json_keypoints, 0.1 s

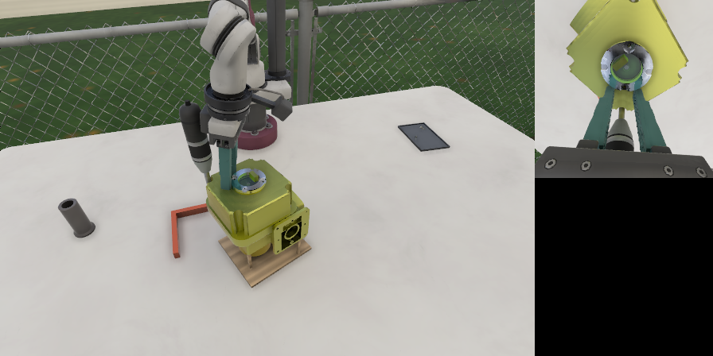R 442 -114 209, -8 -11 -99, 92 -39 -3, 26. Camera 866 -125 561, -74 15 -65, 22 97 -4
{"arm": {"points": [451.0, -100.7, 327.5, 420.5, -104.9, 209.2, 463.3, -123.0, 207.9]}}

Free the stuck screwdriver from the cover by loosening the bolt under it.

{"arm": {"points": [451.4, -100.4, 323.6, 420.4, -103.7, 205.4, 463.2, -121.7, 203.8]}}
